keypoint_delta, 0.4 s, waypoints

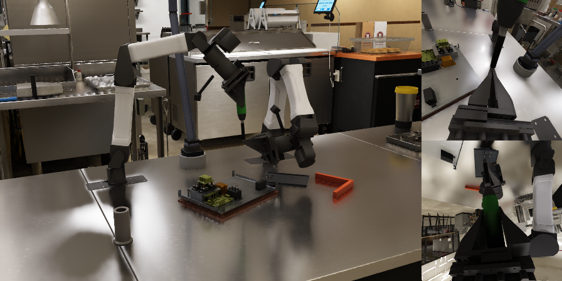R 93 284 1484, 69 73 2, -3 0 100, 30. L 113 413 1486, -97 22 -11, -11 0 99, 1. Camera 1307, 0 26 96, 100 2 0

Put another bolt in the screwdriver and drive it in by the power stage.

R501500500500500511500500491 L500500500501503497500503506
